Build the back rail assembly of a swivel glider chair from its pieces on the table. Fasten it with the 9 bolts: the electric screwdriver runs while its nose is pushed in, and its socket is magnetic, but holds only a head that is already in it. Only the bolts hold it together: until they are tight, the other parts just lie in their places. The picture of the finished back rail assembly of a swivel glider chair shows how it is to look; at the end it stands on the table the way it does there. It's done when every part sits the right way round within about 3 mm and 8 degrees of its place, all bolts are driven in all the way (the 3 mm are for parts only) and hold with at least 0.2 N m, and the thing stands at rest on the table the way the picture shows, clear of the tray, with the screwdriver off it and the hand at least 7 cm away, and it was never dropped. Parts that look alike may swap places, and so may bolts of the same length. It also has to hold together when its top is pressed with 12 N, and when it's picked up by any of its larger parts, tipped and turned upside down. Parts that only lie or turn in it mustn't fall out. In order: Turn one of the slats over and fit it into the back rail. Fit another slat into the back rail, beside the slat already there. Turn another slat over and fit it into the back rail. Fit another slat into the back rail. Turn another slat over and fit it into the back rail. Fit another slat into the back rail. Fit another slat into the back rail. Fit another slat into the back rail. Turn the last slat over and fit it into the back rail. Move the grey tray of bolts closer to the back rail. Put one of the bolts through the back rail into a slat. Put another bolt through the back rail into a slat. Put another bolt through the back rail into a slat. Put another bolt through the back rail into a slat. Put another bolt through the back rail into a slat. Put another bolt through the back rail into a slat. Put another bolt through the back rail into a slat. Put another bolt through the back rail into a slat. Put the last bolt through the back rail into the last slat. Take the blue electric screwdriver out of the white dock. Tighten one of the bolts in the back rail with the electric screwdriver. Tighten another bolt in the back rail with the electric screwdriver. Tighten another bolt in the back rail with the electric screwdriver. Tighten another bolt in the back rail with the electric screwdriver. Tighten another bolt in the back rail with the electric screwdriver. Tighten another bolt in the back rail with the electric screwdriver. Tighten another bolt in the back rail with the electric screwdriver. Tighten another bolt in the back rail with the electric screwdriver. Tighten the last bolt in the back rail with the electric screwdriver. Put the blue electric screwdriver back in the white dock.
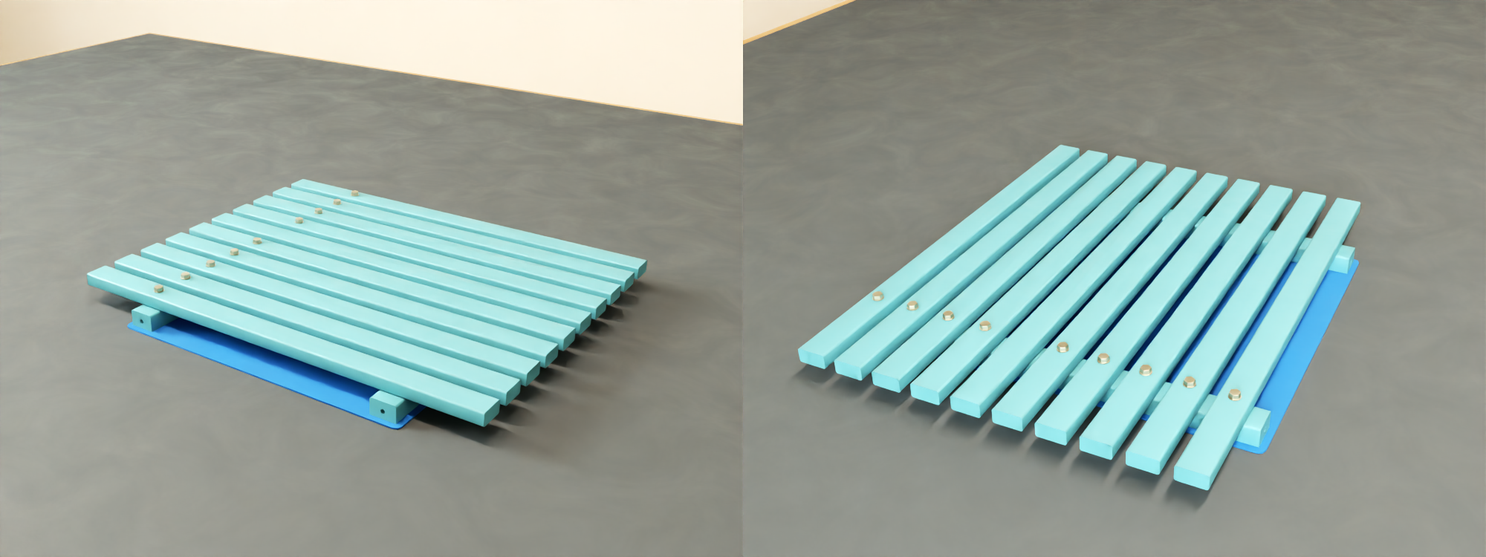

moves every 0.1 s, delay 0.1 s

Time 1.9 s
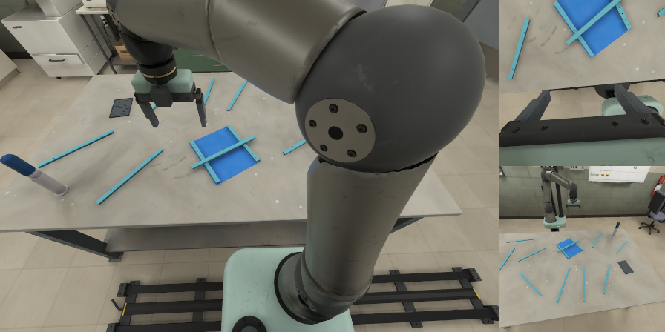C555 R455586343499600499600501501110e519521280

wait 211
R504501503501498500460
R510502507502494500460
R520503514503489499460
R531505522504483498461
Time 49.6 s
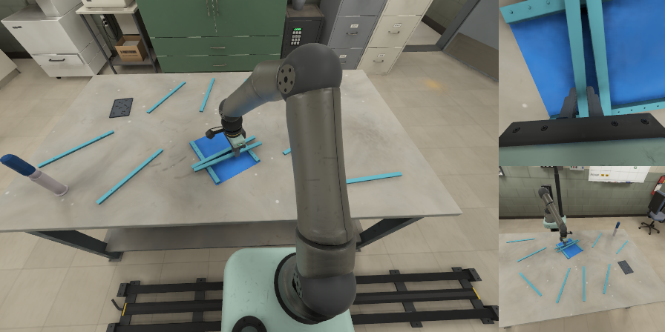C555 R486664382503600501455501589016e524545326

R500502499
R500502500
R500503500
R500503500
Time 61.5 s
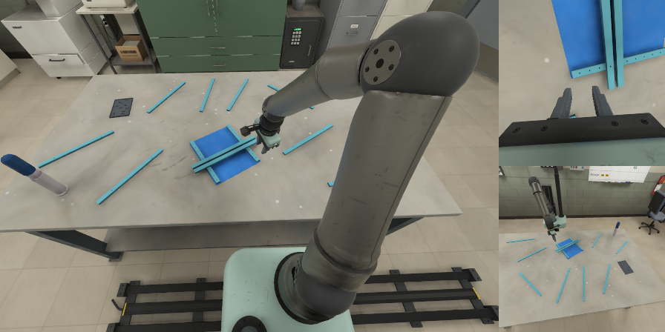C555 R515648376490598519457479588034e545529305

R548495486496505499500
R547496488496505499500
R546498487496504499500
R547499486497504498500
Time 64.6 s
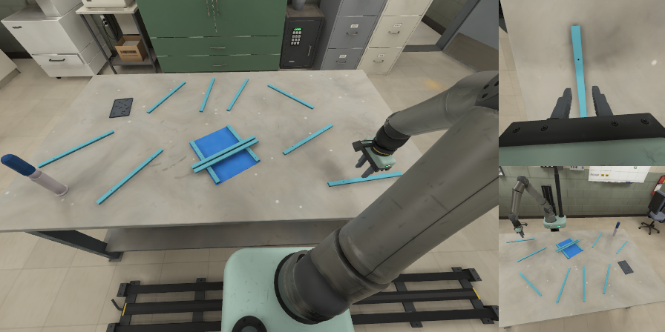C555 R605652349502600500484500599034e574531291

R497526498500501500500
R497531497
R498527497
R499518499
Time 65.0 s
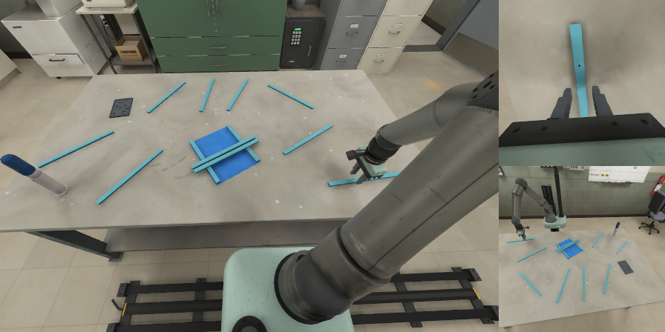C555 R604664348501600500485500599034e578534296

R499510500
R499506500
R500503500
hold
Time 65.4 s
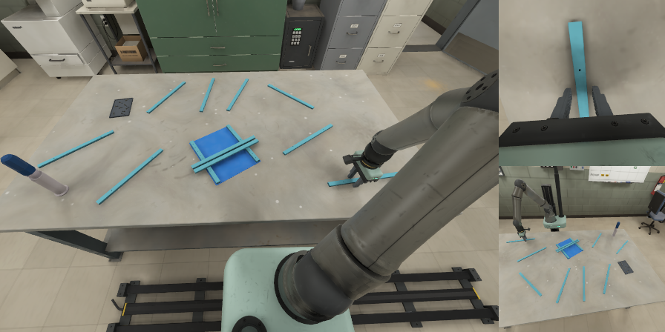C555 R604668348502600500485500599034e580537299

hold
R500501500500500500500
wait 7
R500501500500500500466
hold
hold
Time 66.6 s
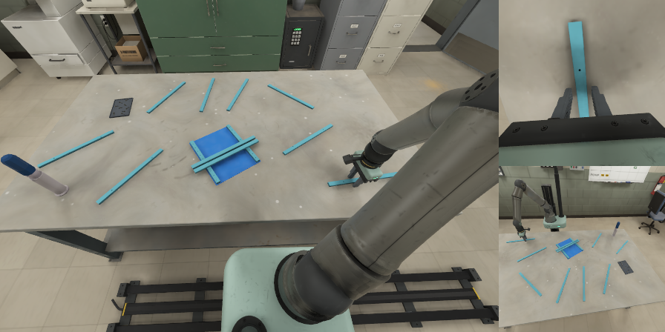C555 R604668348502600500485501599018e580537299

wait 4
R500498500
R500493500
R497485501500503500500e489492496
R491479503500507500500
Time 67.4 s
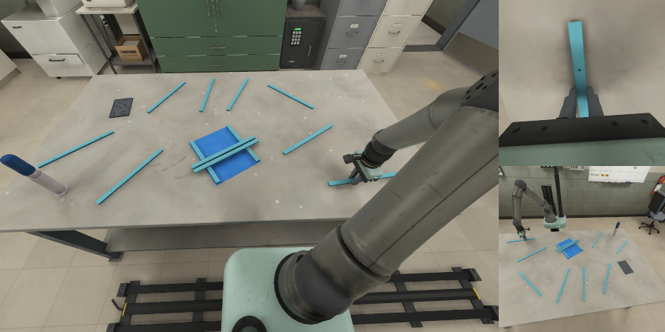C555 R603667348502600500485501599016e579536298

R480479506500515500500
R469482509500523500500
R462486511500528500500
R460488511500531500500
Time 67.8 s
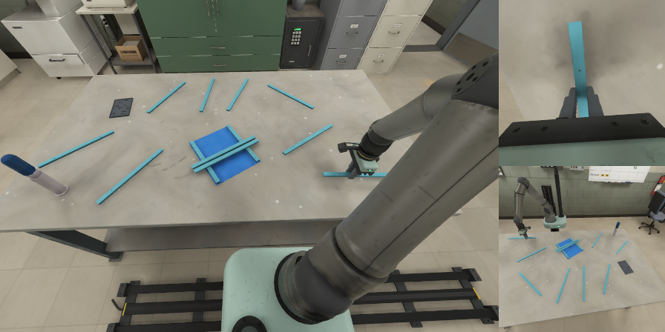C555 R595658351501600500507500600016e570531297

R458491511500531500500
R456492512500531500500
R456493512500532500500
R455494511500532500500
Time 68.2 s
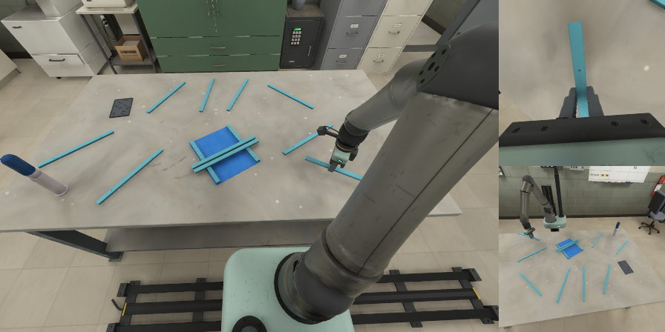C555 R576654356501600499552500585016e557528299

R455495511500532500500
R456496512500532500500
R457497512500532501500
R456498512500532501500
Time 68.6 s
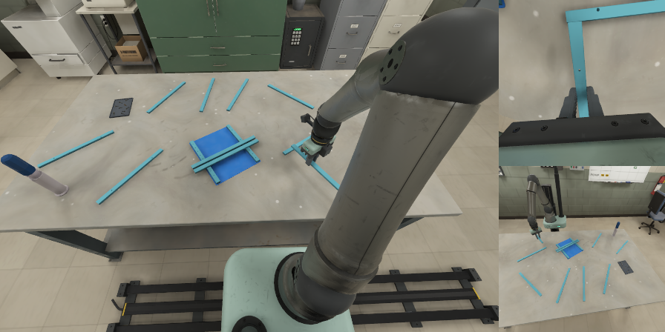C555 R556652361501600499586500551016e546527301

R456499512500532500500
R456500512500531500500
R457501512500531500500
R457502513500532500500
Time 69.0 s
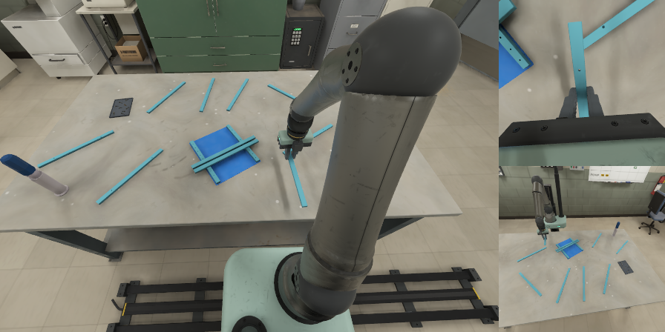C555 R536651367500600499600501505016e537528304

R457504513500532500500
R458505512500532500500
R457506512501532500500
R456507511501531501500
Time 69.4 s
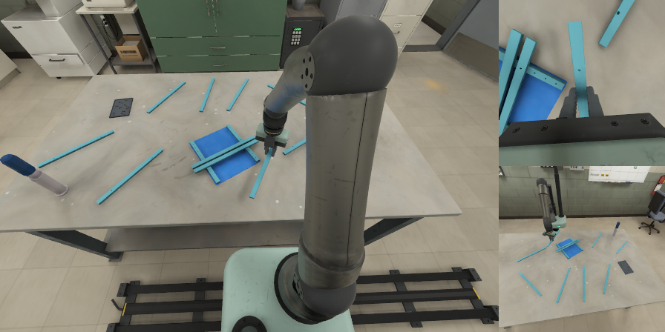C555 R517653373499600499590500457016e526531309

R457508510500531501500
R460509511500530500500
R467509509500524500500
R477507506500517500500
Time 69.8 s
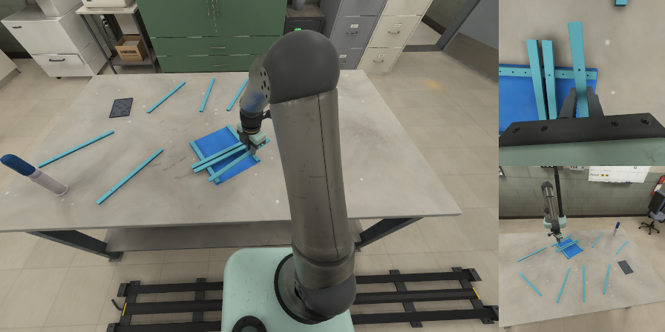C555 R499656379499600500561501421016e514536313

R488504503501510500500
hold
R500500500500500501500
hold
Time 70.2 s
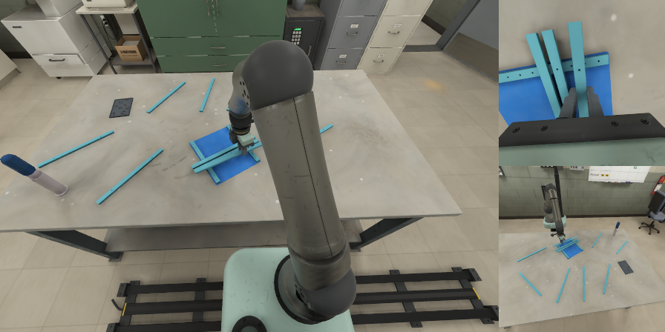C555 R492658380499600501547501412016e508539314

hold
hold
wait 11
R500503500500501499500
R500509500501500498500
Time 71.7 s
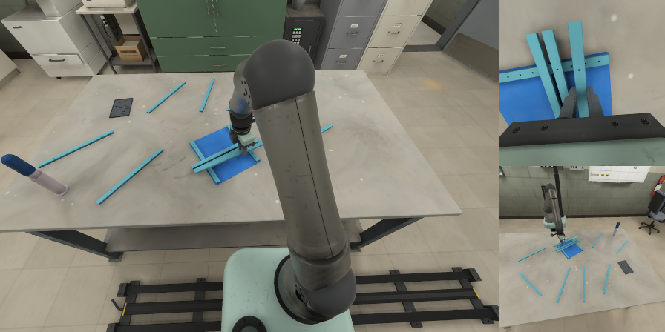C555 R492659381498600500547501412016e509539315

R500512500501500498500
R501510500500500499500
R501508501
R500505500
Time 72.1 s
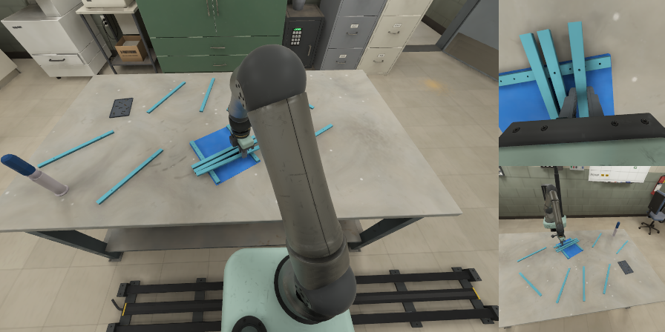C555 R493663381501600501547500412016e507541316

R499502499
R499502499
R499502499
R500502500
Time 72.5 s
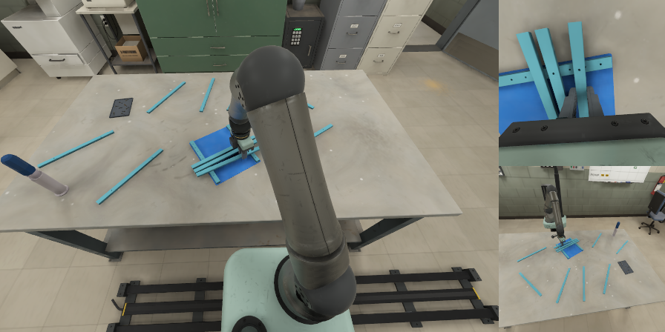C555 R492664380500600501547501412016e506541317

R500503500
R500504500
R500504500
hold
hold
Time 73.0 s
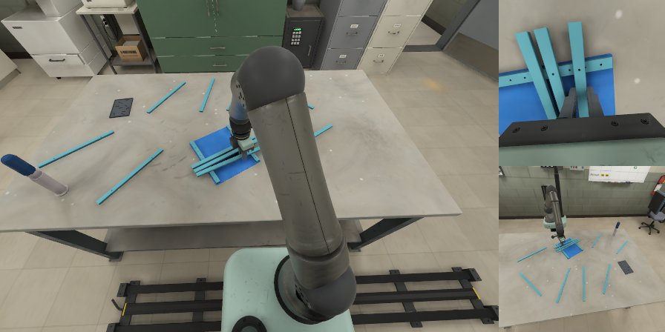C555 R492665381500600500547501412016e507542318

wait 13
R500503500
R500501500
R501500500501500499515
R501500500501500499514
hold
R500500500
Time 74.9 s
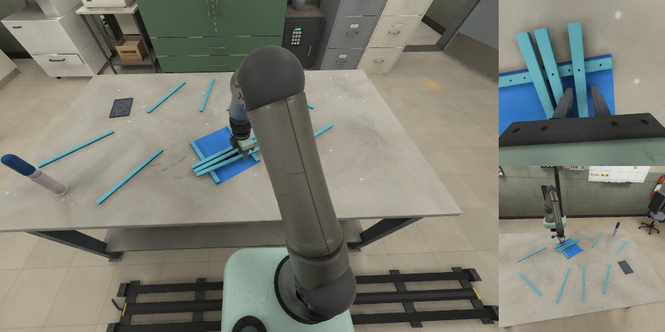C555 R492665380500600501547501412030e507542317

R500499500501500501500
R500498500504498503500
R500497500508497506500
R500496500512496509500
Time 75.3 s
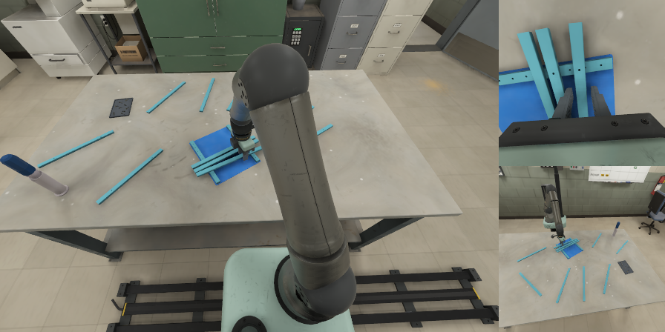C555 R492664380497600505549506413030e508540316

R500496501514495510500
R499497502512496508500
R498498503507497505500
R496499505503499503500
